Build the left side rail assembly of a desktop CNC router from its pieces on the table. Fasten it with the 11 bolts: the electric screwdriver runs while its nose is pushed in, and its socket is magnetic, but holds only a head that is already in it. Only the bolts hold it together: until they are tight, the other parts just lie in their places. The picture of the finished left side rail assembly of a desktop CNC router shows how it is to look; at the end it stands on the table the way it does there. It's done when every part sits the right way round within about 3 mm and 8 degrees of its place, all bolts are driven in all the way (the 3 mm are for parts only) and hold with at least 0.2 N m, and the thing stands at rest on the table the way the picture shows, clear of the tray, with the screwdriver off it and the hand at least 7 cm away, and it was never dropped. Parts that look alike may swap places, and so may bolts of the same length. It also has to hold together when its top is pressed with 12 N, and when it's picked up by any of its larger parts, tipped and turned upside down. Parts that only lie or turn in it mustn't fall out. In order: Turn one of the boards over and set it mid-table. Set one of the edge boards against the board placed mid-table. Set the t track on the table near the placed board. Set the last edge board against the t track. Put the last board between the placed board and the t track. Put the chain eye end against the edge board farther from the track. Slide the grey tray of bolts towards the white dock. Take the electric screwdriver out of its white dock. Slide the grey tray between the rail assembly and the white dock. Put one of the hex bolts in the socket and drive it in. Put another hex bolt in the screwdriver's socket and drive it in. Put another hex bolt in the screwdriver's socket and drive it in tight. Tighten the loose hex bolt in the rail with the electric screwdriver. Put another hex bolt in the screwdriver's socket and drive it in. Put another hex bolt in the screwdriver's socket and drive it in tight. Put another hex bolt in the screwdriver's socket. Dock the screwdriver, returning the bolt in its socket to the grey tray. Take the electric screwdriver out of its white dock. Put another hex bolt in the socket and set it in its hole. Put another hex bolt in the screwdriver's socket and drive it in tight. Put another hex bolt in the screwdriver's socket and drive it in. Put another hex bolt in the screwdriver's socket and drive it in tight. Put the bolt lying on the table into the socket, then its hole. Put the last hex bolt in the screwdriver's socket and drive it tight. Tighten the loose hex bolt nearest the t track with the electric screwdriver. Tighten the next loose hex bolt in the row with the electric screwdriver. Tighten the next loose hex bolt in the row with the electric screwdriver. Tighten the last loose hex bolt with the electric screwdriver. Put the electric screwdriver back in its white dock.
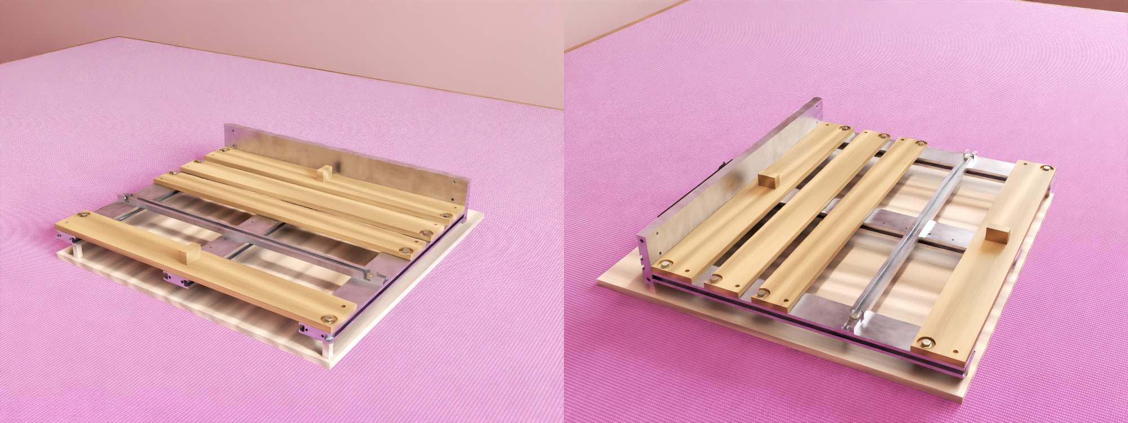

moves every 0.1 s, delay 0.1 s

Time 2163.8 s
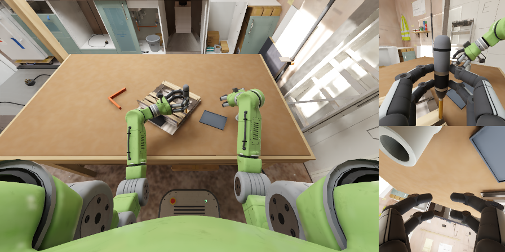C557 R558632383502565576408531476030t518477631i518523631m482523631r482477631e550616263 L492621368588498548548503412023t518519646i518480646m482480646r482519646e448633262 E500558

L500504499
hold
L500504499
L500505499
hold
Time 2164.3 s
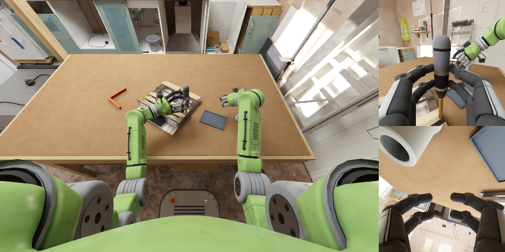C557 R558632383502565576408531476030t518477631i518523631m482523631r482477631e550616263 L492621368588498548548503412023t518519646i518480646m482480646r482519646e448633262 E500558

hold
hold
L500505499
hold
hold
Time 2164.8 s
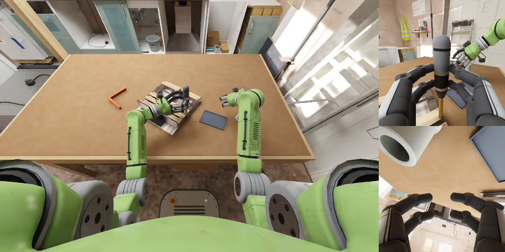C557 R558632383502565576408531476030t518477631i518523631m482523631r482477631e550616263 L492622368588498548548503412023t518519646i518480646m482480646r482519646e448633262 E500558

hold
hold
L500505499
hold
hold
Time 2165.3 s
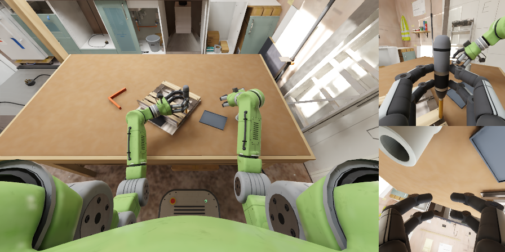C557 R558632383502565576408531476030t518477631i518523631m482523631r482477631e550616263 L492622368588498548548503412023t518519646i518480646m482480646r482519646e448633262 E500558

hold
L500505498
hold
L500505499
hold
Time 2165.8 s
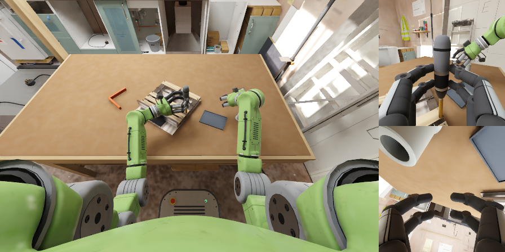C557 R558632383502565576408531476030t518477631i518523631m482523631r482477631e550616263 L492622368588498548548503412023t518519646i518480646m482480646r482519646e448633262 E500558

hold
hold
L500505499
hold
hold
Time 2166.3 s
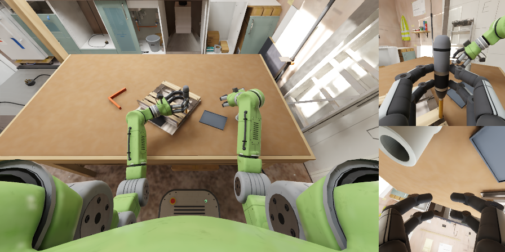C557 R558632383502565576408531476030t518477631i518523631m482523631r482477631e550616263 L492622368588498548548503412023t518519646i518480646m482480646r482519646e448633262 E500558

Lr499458476
L500505498m499545472r499458476
Lt500466482i499538478m499538479r499453471
Lt500463481i499533483m499534483r499451469
L502505498t501463480i499533483m499534483r499451468
